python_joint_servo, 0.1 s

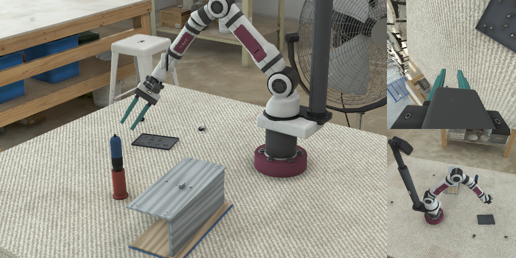R joints 77 36 106 64 37 -9, 230 -453 124, 58 -27 -77, -45 68 -58, 29. Camera 1475 824 887, -71 -57 -41, -61 79 -3
arm.servo_j([1.345, 0.637, 1.848, 1.109, 0.647, -0.158])
arm.gripper.move(0.029)

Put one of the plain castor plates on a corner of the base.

arm.servo_j([1.435, 0.690, 1.849, 1.339, 0.652, -0.176])
